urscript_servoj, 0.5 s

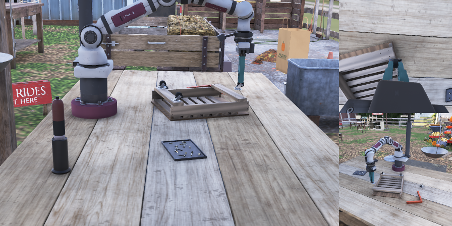R joints 0 56 50 -28 88 -23, 545 -6 141, 0 -4 -100, -3 -100 4, 10. Camera 271 -1607 475, 1 96 -28, 100 0 2
servoj([-0.0064, 0.9810, 0.8693, -0.4933, 1.5284, -0.4047])
rq_move(222)

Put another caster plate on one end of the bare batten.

servoj([-0.0666, 1.0649, 0.7956, -0.4792, 1.5114, -0.6810])
rq_move(235)
